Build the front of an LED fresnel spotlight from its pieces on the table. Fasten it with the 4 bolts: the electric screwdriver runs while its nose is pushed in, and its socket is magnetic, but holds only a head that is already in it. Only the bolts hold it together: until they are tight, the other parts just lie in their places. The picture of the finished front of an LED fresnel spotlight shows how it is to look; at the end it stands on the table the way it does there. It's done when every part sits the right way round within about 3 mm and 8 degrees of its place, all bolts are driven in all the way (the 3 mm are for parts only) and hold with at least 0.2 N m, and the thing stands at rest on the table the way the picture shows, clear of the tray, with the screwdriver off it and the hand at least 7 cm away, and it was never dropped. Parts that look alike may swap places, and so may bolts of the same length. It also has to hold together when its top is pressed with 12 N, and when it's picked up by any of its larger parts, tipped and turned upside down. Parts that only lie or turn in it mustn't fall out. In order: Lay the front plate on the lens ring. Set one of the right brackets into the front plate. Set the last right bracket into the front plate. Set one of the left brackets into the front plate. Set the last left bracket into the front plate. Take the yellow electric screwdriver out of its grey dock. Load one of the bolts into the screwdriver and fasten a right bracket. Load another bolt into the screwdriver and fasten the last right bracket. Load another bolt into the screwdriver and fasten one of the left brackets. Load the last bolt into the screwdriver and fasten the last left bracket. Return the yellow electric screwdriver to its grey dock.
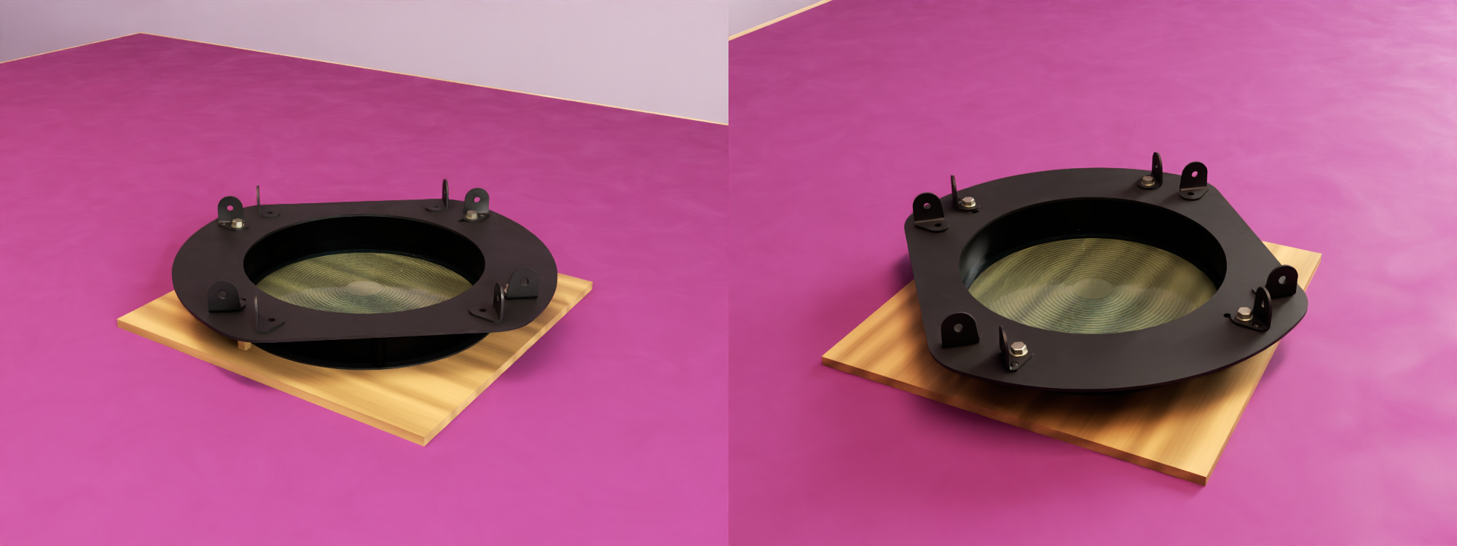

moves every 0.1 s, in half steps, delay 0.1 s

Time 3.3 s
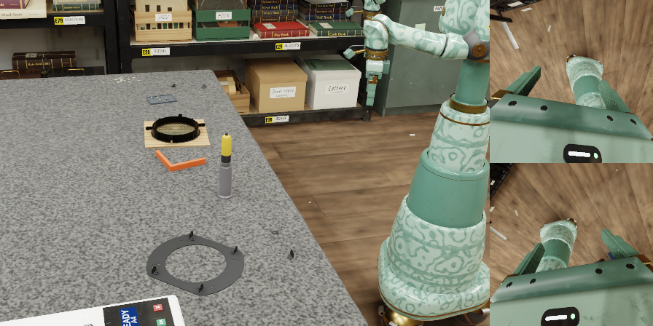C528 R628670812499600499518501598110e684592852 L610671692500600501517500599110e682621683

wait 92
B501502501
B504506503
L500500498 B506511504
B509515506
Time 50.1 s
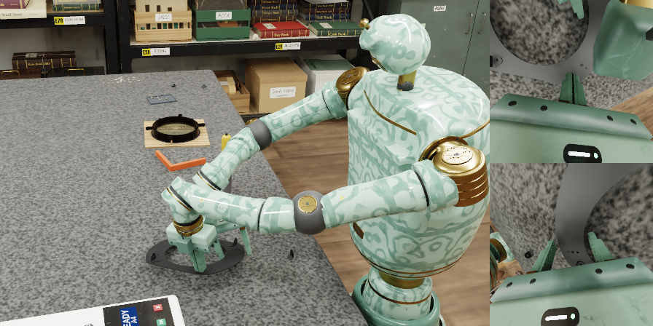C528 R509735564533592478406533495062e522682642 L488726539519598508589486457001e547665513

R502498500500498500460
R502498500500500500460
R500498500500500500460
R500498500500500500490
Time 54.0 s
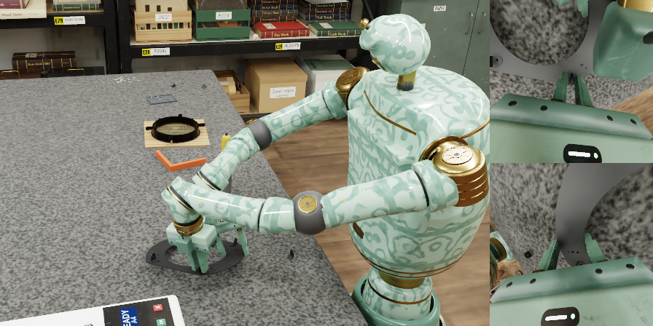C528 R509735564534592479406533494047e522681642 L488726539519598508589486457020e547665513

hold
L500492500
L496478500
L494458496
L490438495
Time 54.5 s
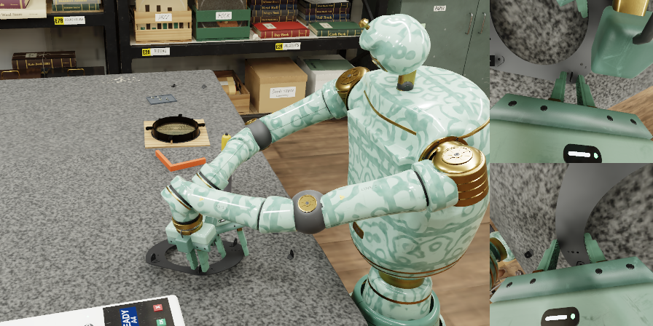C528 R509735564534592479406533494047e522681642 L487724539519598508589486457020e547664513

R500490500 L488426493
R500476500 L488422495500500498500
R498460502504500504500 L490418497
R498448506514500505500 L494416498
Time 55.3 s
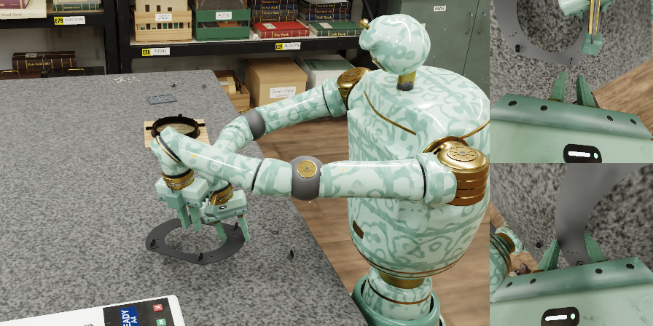C528 R509720566532595494405532500047e515667637 L483689537520598509589486457020e543643514

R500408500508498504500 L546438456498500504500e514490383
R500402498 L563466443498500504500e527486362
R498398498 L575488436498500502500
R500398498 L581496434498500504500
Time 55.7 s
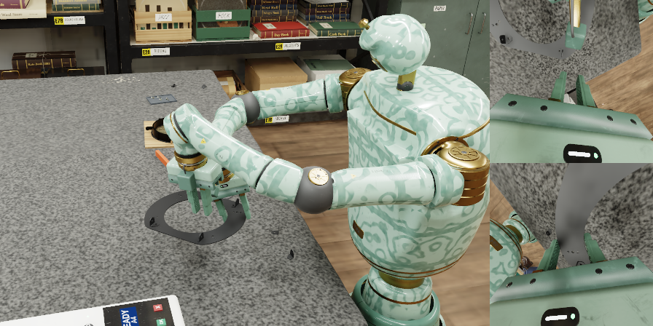C528 R509704566531595499405531501048e512656636 L491679529515599507590489457020e546641494

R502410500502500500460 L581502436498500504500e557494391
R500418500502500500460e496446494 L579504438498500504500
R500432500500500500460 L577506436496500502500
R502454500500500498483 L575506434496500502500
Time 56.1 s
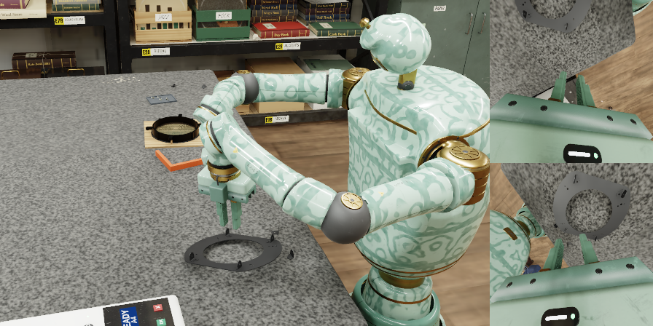C528 R509684566530596499405530501017e510642636 L507678516510599505590493457020e558641471

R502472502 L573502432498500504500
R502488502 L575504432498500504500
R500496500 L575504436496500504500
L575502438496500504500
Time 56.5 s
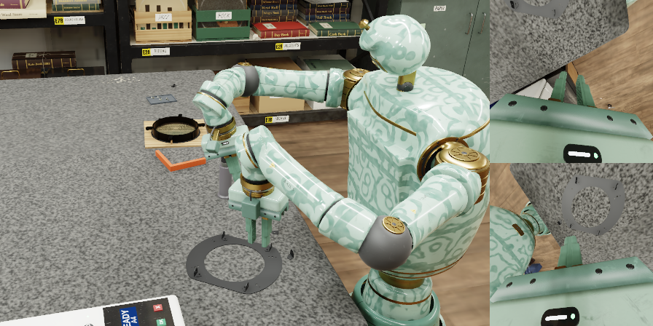C528 R509678566530595499405530501000e510638636 L522679502506600503590496457020e573642455

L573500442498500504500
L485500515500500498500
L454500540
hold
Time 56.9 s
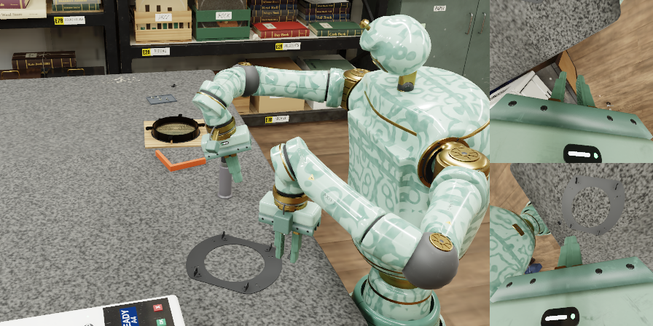C528 R509677565530595500405530501000e510638635 L531679494503600502591498458020e583642448

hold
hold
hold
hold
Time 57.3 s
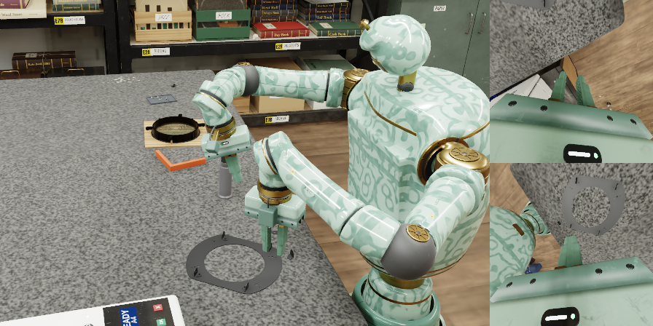C528 R509677566530595499405530501000e510638635 L528679497504600501590496458020e579641451

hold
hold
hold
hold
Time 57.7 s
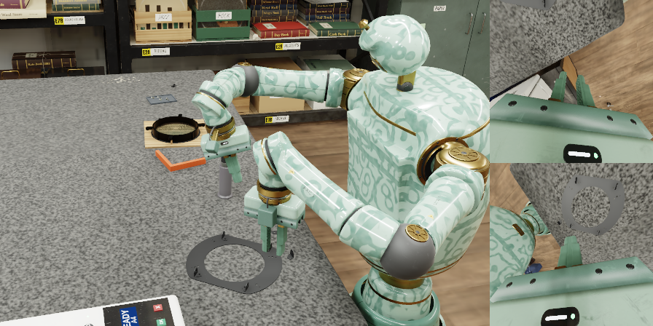C528 R509678566531595499405531501000e510638635 L528679497505600501590496458020e579642451

hold
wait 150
R500504504500502502520 L500502504500494500500
R501516512498504504500 L499508510500480500500
R497534524496508508500 L497516518498464500500
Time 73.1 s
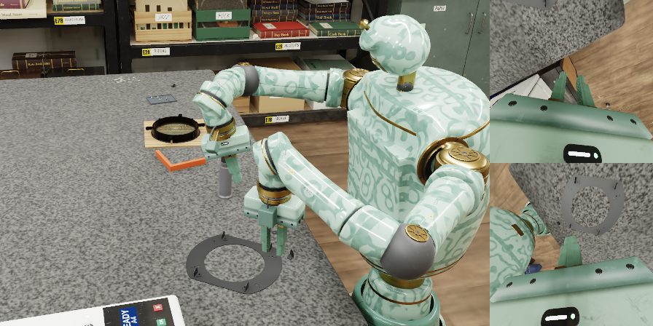C528 R508678566530596499405530502012e510638636 L528680497505600501592496461020e579642451

R492552538495514512500 L493524526498448500500
R490564549493518516500 L491526528498440502500
R489574555491520518500 L491528528498436502500e485506511
R489578559489520519500 L493528528496436500500
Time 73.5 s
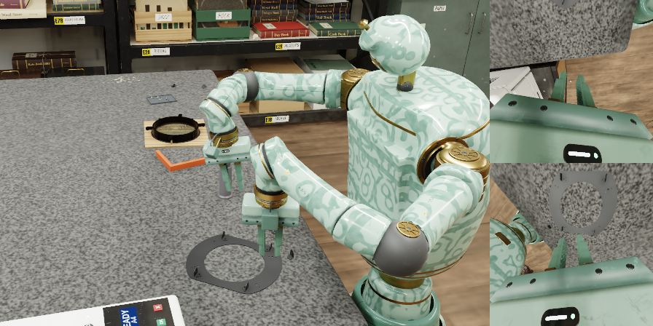C528 R507690575520598492403520511020e511646647 L526685502504600501600497498020e577641452

R489582561489522519500 L494530530498436500500
R489578561489522519500 L494528530498438500500
R491578557489522519500 L496528530498436500500
R493576552489520517500e556554569 L496528530498436500500
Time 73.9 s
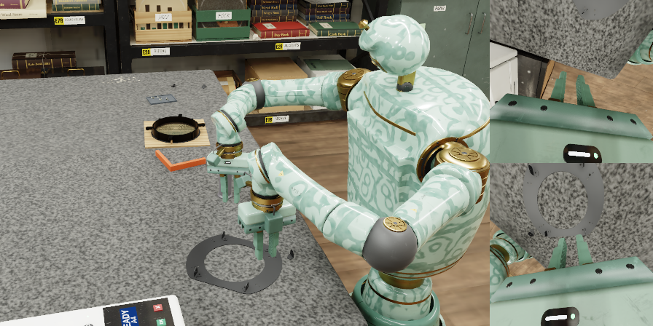C528 R504707587504598482404509525020e519659665 L524691508503600501590497543020e573642455

R492572546489518515500 L494530530498436500500
R490570537491514512500 L492530530498436502500
R491564518494508508500 L493528528498436502500
R492554502 L495528528500436500500e483508517
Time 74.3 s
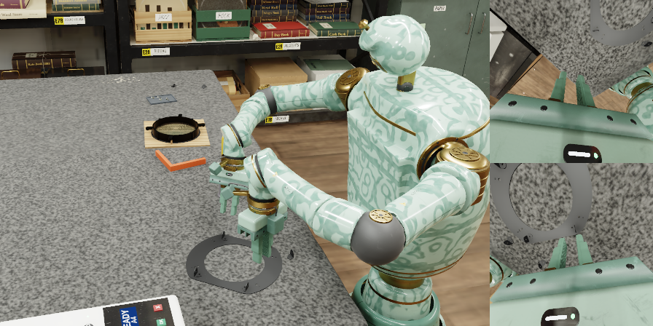C528 R502722596492597476407502536020e530669677 L523698515502600500560498580020e568641459

R496542492 L493530528500436500500
R497532490500502500500 L493530528498436502500
R500520494 L493526528498438502500
R500508496 L495526528500438502500
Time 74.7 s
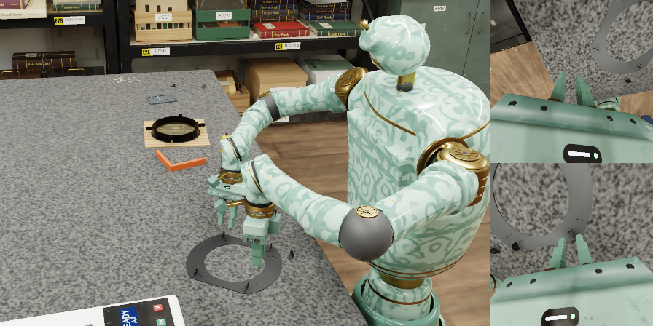C528 R501731595492597475407502537020e532674676 L521704520502600500518500598020e564642463

L493528528500436500500
R500500500 L493530528500436500500
L496530530498436502500
L497530528498436502500
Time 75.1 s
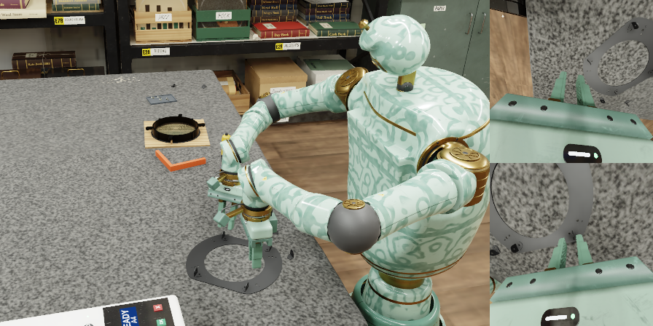C528 R500732594491596475407501537020e531674675 L520711526502600500471500596020e560642468

L495528528500436502500
L493528528500436502500
L493528528500436502500
L495530528500438500500
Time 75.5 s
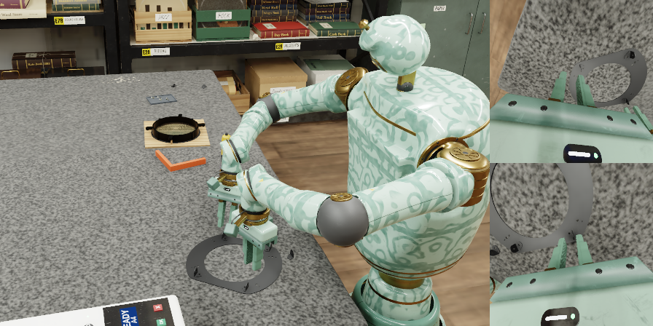C528 R500732594491596475407501538020e532674675 L519717532501600499431501572020e556642473

L495534528500440500500
L495540524500448502500e487524525
L499544516500464502500
L502546508500482502500
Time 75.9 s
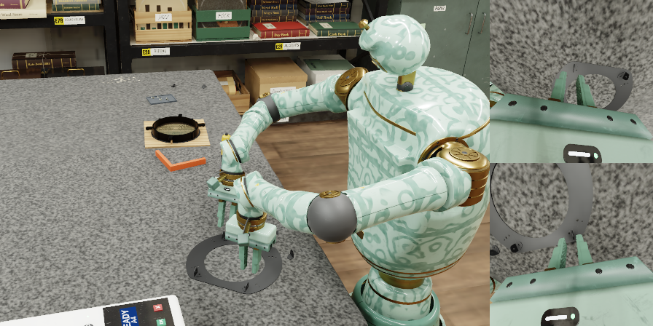C528 R500732595491596475407501538020e532674675 L518726538501600499407501537020e552646480

L500542502
L500534502
L500520500
L500510500
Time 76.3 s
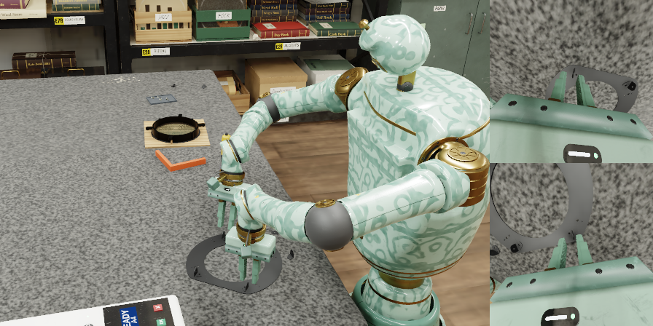C528 R500732594491596475407501537020e532674675 L518733539500600499406500534020e552651481

hold
hold
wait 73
R500500500 L500502500
R498510500 L500508502
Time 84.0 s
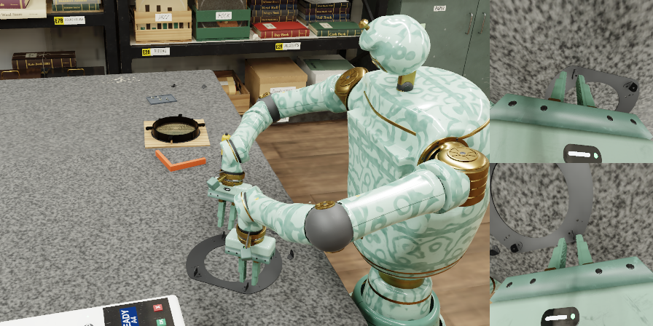C528 R500732594491596475407501537020e532674675 L518734539500600499406500535020e552651482

R496518498500498502500 L498516504
R496524496 L498520502
R496524494 L500520500
R498518494 L502516500
